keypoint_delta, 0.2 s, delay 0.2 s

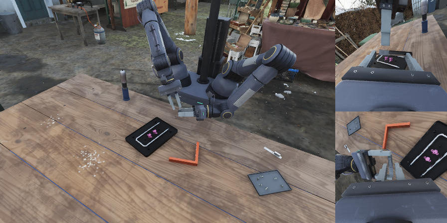R 58 546 724, 35 83 -44, -93 36 -7, 22. L 83 583 722, -99 13 6, 11 44 89, 85. Base. Camera 1474, 1 63 78, 100 -2 0

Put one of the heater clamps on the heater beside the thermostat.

R500500500 L499500500498495492500504509 B500500500
